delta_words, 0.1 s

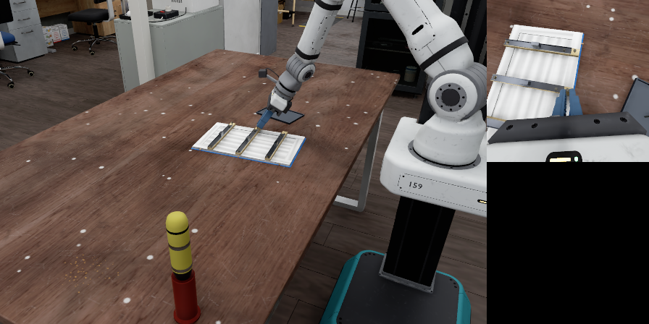R 58 570 1219, -51 86 5, 11 0 99, 6. Base. Camera 603, 0 51 86, 100 0 0

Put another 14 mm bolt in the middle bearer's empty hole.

R right 1 down 2 close 1
